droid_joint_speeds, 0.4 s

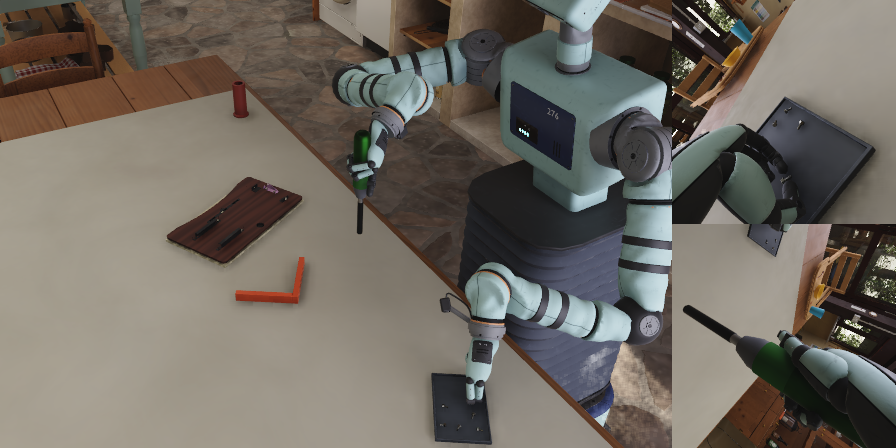R joints 79 42 -48 119 64 -103 16, 560 -53 304, 79 -38 -48, 33 93 -18, 0, tips 57 79 66, 17 29 71, 4 21 57. L joints 23 29 -17 110 41 -128 119, 483 301 1, 0 -1 -100, -63 -78 0, 4, tips 15 -27 90, 15 -51 92, 6 -36 62. Torso joints 206. Base. Camera 1105 913 1003, -39 -70 -59, -87 48 0

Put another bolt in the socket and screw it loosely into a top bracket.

[0.00, 0.00, 0.00, 0.00, 0.00, 0.00, 0.00, 1.00, 0.000, 0.000, 0.000, 0.000, 0.000, 0.000, 0.000, 0.000, 0.000, 0.00, 0.00, -0.01, -0.01, -0.01, 0.02, 0.00, 1.00, 0.000, -0.010, 0.000, 0.000, 0.010, 0.000, 0.000, 0.000, 0.000, 0.000, 0.000, 0.000, 0.000]
